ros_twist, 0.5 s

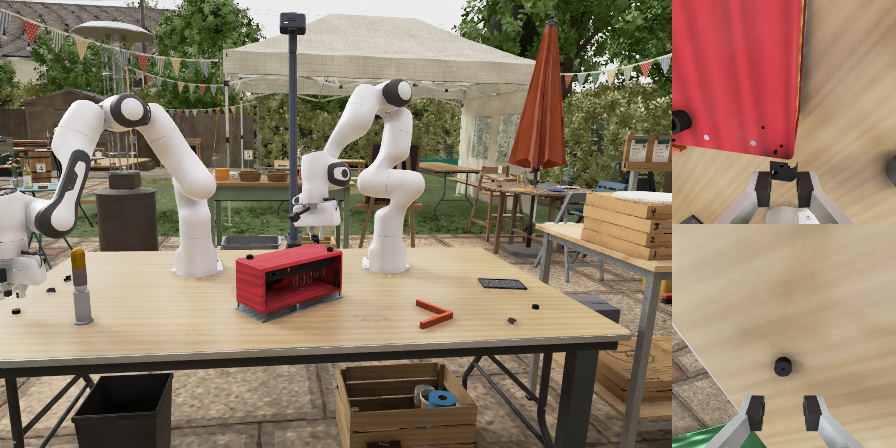R 423 -801 821, 0 0 -100, 34 94 0, 32. L 259 65 938, 20 3 -98, -79 -59 -18, 21. Camera 1767 -82 1281, -97 14 -19, 13 99 2

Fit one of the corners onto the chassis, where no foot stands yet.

right_twist: {linear: {x: 0.000, y: 0.000, z: 0.000}, angular: {x: 0.00, y: 0.00, z: 0.00}}
right_gripper: {position: 0.032}
left_twist: {linear: {x: 0.012, y: -0.001, z: -0.019}, angular: {x: -0.01, y: 0.01, z: 0.01}}
left_gripper: {position: 0.019}
